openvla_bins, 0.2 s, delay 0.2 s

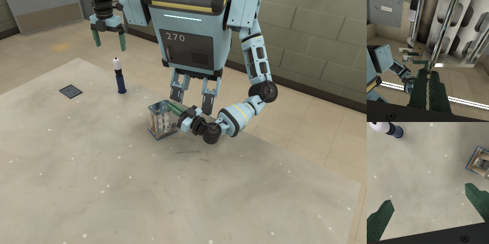R -304 -320 1079, 0 74 68, 94 23 -26, 110. L -51 -67 1093, -79 -54 27, -59 57 -57, 6. Base. Camera 853, 0 -74 -67

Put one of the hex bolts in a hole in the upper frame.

128 128 128 128 128 128 255 128 127 127 128 128 128 0 128 128 128
